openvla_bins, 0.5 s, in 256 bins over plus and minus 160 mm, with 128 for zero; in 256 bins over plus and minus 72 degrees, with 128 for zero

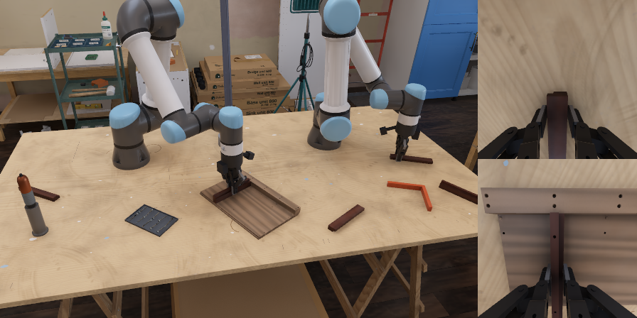R -23 99 1381, 0 85 53, 66 39 -64, 15. L 664 -21 1610, -1 85 53, 22 -51 83, 33. Camera 1615, 1 -85 -53

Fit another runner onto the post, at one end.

128 128 128 128 128 128 96 128 128 128 128 128 128 0
